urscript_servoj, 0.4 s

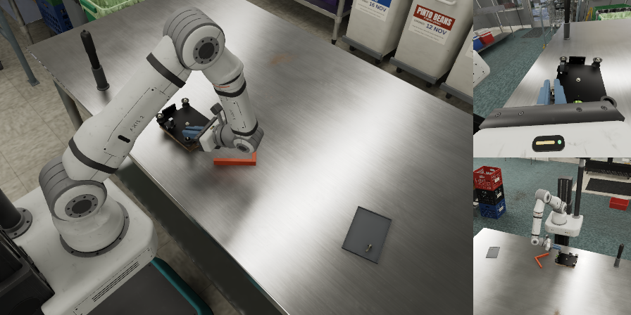R joints 13 47 118 58 77 15, 445 100 88, -24 90 -36, 97 24 -2, 8. Torso joints 460. Base. Camera -43 -594 923, 47 46 -75, 70 -72 -1
servoj([0.2275, 0.8183, 2.0627, 1.0138, 1.3371, 0.2632])
rq_move(237)
set_torso([0.460])
set_base([0.000, 0.000, 0.0000])

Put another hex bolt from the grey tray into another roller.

servoj([0.2269, 0.8389, 2.0567, 1.0174, 1.3286, 0.2501])
rq_move(255)
set_base([0.000, 0.000, 0.0004])
